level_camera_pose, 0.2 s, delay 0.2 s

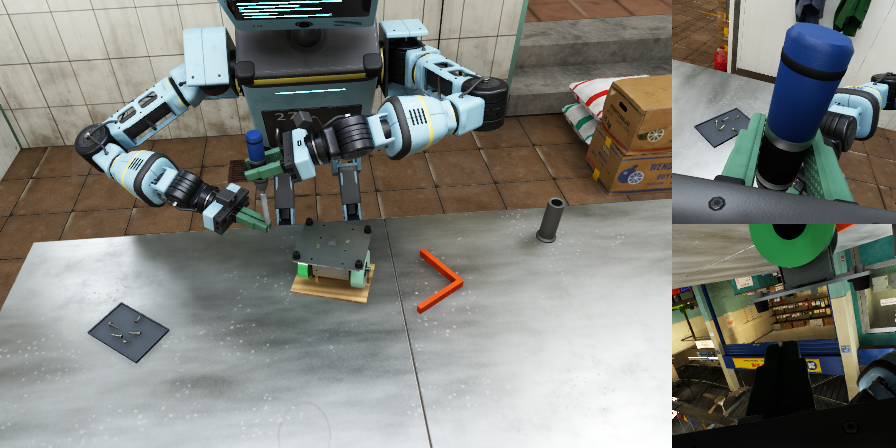R -179 790 865, 89 14 -44, 44 -2 90, 3. L -184 634 859, -96 25 -10, -11 0 99, 31. Base. Camera 948, -2 67 74, 100 3 0
R455697466589514456544498590003 L454658465404525490489500599031 B500500500

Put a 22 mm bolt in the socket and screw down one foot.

R456697466589513456544498590017 L454659465404525490490500599000
